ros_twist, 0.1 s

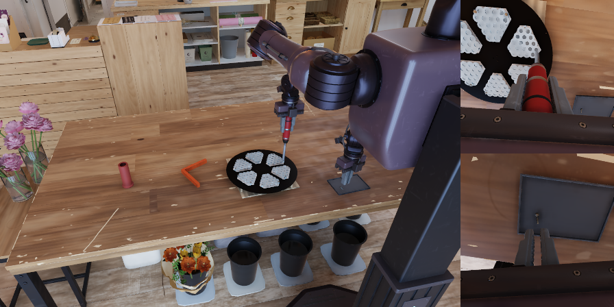R 353 -79 815, 0 0 -100, 28 -96 0, 8. L 559 111 963, 0 0 -100, 5 -100 0, 29. Base. Camera -520 563 1644, 80 -16 -58, -20 -98 -1

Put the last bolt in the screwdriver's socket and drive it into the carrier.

right_twist: {linear: {x: 0.000, y: 0.000, z: 0.000}, angular: {x: 0.00, y: 0.00, z: 0.00}}
right_gripper: {position: 0.009}
left_twist: {linear: {x: 0.001, y: -0.006, z: 0.010}, angular: {x: 0.00, y: 0.00, z: 0.00}}
left_gripper: {position: 0.000}
cmd_vel: {linear: {x: 0.000, y: 0.000}, angular: {z: 0.00}}
